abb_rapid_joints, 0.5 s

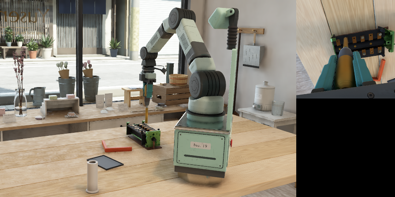R joints 55 39 10 90 -8 51 -84, 354 -428 242, 0 0 -100, -67 75 0, 30. Camera -153 1513 623, 25 -95 -20, -97 -26 3
MoveAbsJ [55.2,39.3,10.0,90.4,-8.0,51.2,-84.2], vmax, fine, tool0;
g_MoveTo 29.9;

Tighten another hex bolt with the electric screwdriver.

MoveAbsJ [55.1,39.8,9.8,90.7,-8.1,50.4,-84.0], vmax, fine, tool0;
g_MoveTo 19.9;
